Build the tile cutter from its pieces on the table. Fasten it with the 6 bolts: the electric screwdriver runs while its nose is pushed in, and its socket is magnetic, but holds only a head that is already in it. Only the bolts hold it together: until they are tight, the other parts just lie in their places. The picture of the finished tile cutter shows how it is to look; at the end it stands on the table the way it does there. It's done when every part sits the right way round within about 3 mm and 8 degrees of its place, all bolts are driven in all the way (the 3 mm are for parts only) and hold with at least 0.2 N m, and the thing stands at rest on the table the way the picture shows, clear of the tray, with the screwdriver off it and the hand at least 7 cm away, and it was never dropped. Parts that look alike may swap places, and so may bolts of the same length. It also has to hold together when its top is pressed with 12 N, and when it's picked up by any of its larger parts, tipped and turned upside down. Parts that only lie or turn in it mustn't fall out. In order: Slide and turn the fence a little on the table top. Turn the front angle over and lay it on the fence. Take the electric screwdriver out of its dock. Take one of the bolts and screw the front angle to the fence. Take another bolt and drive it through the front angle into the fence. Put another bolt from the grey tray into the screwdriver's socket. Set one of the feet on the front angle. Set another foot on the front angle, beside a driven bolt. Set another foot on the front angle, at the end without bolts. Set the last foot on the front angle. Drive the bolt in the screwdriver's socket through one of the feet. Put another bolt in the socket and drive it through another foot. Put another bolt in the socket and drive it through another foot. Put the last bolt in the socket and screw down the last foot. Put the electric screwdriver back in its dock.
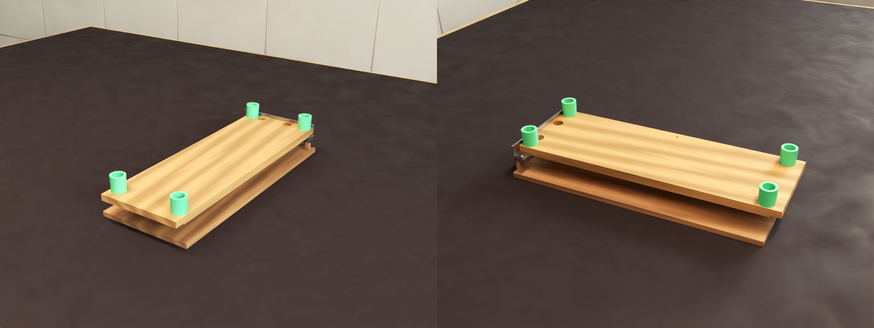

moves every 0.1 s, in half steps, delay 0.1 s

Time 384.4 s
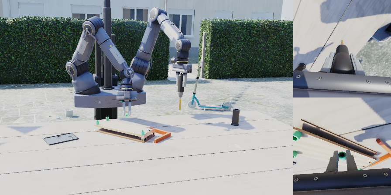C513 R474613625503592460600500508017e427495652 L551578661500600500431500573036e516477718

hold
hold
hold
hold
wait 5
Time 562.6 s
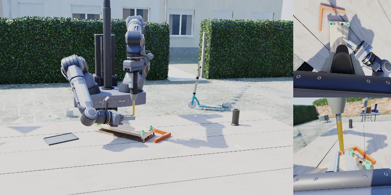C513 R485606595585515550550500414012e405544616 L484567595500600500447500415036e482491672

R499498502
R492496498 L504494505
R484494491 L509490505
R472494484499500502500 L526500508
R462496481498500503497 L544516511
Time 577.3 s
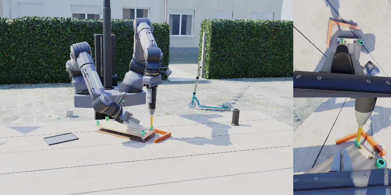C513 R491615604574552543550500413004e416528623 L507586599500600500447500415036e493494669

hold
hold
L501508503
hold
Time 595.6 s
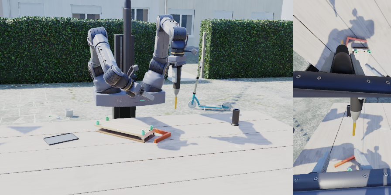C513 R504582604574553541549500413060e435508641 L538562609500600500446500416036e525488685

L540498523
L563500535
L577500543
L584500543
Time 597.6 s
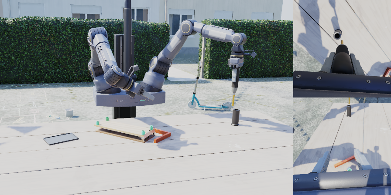C513 R505582604574553541549500413060e435508641 L628567652500600500446500416036e565495697

L520496514
L506496506
hold
hold
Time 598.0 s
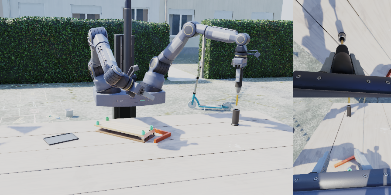C513 R505582604574553541549500413060e435508641 L631567653500600500446500416036e566496697

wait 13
L496506503
L496522503
L497544501e502510485
L496562500
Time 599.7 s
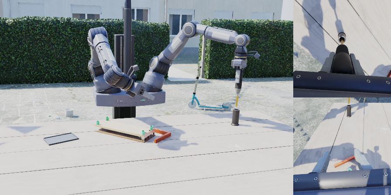C513 R505582604574553541549500413060e435508641 L631571653500600500446500416036e567497695

L497570501
L498570503
L499554502
L499534502
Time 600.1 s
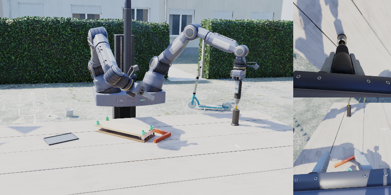C513 R505582604574553541549500413060e435508641 L631587653500600500446500416036e569501692

L499514502
hold
hold
hold
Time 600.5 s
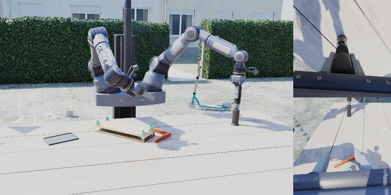C513 R505582604574553541549500413060e435508641 L631591653500600500446500416036e570502692

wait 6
L496496503
L496498503
L499500502
L499502502
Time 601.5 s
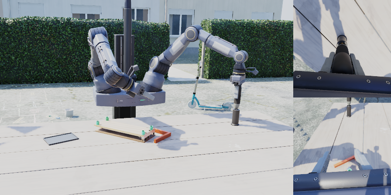C513 R505582604574553541549500413060e435508641 L631592653500600500446500416036e570502692

L497504501
L497506501
L499506502
L499506502
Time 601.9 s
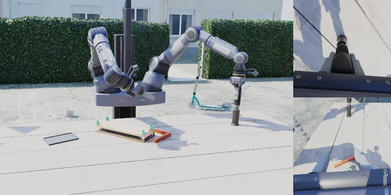C513 R505582604574553541549500413060e435508641 L632594653500600500446500416036e570503691

L497506501
L496504500
L497502501
hold
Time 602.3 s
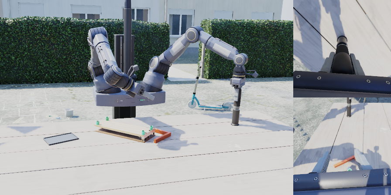C513 R505582604574553541549500413060e435508641 L632595653501600500446500416036e570503691

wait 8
L496504503500500500526
hold
hold
hold
hold
hold
hold
hold
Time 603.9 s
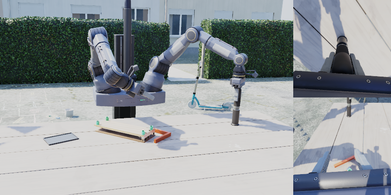C513 R505582604574553541549500413060e435508641 L631596653501600500446500416044e571504691

hold
hold
L499494502
L498488503
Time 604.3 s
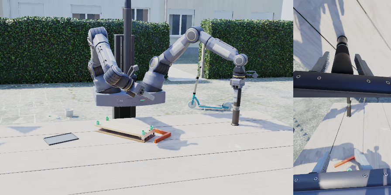C513 R505582604574553541549500413060e435508641 L631596653500600500446500416062e571504691

L498474503
L496452503
L497436501
L497432501
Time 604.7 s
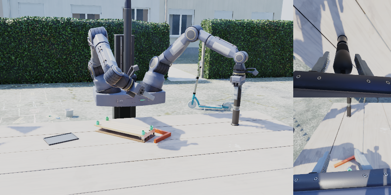C513 R505582604574553541549500413060e435508641 L631588653500600500446500416062e569500693

L498430499
L498432499
L499442502
L500460504
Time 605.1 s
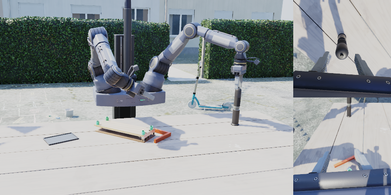C513 R505582604574553541549500413060e435508641 L631574653501600500446500416062e567497695

L499476502
L497490501
L497496501
hold
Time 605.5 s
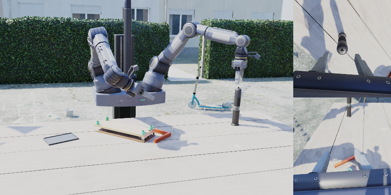C513 R505582604574553541549500413060e435508641 L632570653500600500446500416062e567497696

hold
hold
hold
hold
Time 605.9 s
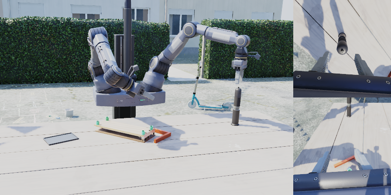C513 R505582604574553541549500413060e435508641 L632570653500600500446500416062e567497696

hold
hold
hold
hold
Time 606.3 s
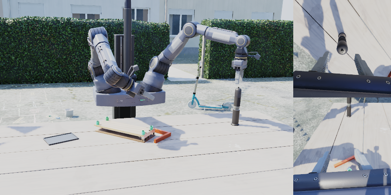C513 R505582604574553541549500413060e435508641 L632570653500600500446500416062e567497696

done
